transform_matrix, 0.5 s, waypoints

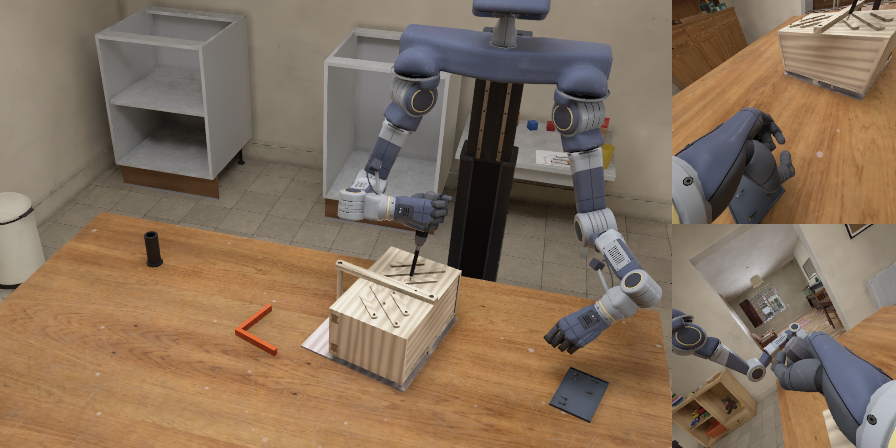R 338 -61 338, -70 68 -22, 64 74 23, 0, tips 35 64 103, 20 38 67, 6 37 67, -9 33 63, -22 31 61. L 459 243 87, -29 -30 -91, -71 70 0, 4, tips 18 -33 106, 18 -60 108, 7 -44 74, -10 -40 66, -21 -39 59. Base. Camera 1864 79 1230, -81 -23 -53, -28 96 2
right matrix: -0.319 0.637 -0.701 0.338 -0.021 0.735 0.678 -0.061 0.947 0.231 -0.221 0.338; gripper: 0.000; thumb: 0.035 0.064 0.103; index: 0.020 0.038 0.067; middle: 0.006 0.037 0.067; ring: -0.009 0.033 0.063; little: -0.022 0.031 0.061
left matrix: -0.638 -0.711 -0.295 0.459 -0.644 0.703 -0.302 0.243 0.422 -0.003 -0.907 0.087; gripper: 0.004; thumb: 0.018 -0.033 0.106; index: 0.018 -0.060 0.108; middle: 0.007 -0.044 0.074; ring: -0.010 -0.040 0.066; little: -0.021 -0.039 0.059
base: 0.000 0.000 0.000

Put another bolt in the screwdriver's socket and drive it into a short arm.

right matrix: -0.319 0.637 -0.702 0.341 -0.021 0.735 0.677 -0.065 0.948 0.231 -0.221 0.342; thumb: 0.034 0.064 0.102; index: 0.021 0.045 0.059; middle: 0.006 0.044 0.060; ring: -0.011 0.043 0.054; little: -0.023 0.041 0.046
left matrix: -0.638 -0.711 -0.295 0.459 -0.644 0.703 -0.302 0.242 0.422 -0.003 -0.906 0.087; thumb: 0.018 -0.033 0.107; ring: -0.010 -0.040 0.065; little: -0.021 -0.039 0.060
